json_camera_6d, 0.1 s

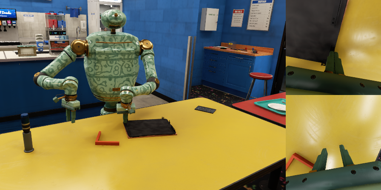R -417 144 1356, -7 97 25, -79 -21 58, 35. L -113 164 1491, -8 84 53, -98 3 -21, 0. Base. Camera 661, 3 -95 -30
{"right": {"position": [-0.417, 0.144, 1.356], "rotation": [-0.608, 0.155, -0.779, -0.791, -0.206, 0.576], "gripper": 0.035}, "left": {"position": [-0.113, 0.164, 1.491], "rotation": [0.194, 0.539, -0.820, -0.977, 0.034, -0.208], "gripper": 0.000}, "base": [0.000, 0.000, 0.000]}

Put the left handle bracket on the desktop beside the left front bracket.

{"right": {"position": [-0.417, 0.144, 1.356], "rotation": [-0.608, 0.155, -0.779, -0.791, -0.206, 0.576], "gripper": 0.034}, "left": {"position": [-0.111, 0.171, 1.493], "rotation": [0.194, 0.537, -0.821, -0.978, 0.035, -0.208], "gripper": 0.000}, "base": [0.000, 0.000, 0.000]}
